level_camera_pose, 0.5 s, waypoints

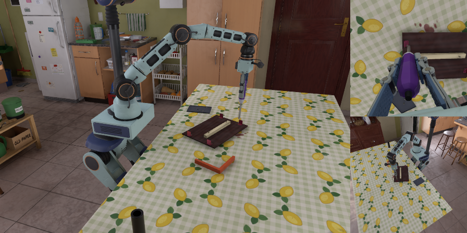R 347 529 1367, -5 100 -5, -48 -7 -88, 28. Base. Camera 726, -1 43 90, 100 3 0
R587632592495600495452493412028 B500500500

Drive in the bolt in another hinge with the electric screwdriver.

R588635591495600495452493412001
